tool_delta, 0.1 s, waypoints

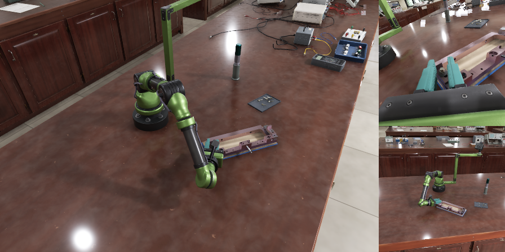R 76 744 798, 17 17 97, 98 3 -18, 25. Camera 1572, -1 63 77, 100 2 0

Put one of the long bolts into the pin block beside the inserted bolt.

R530509501500500500500
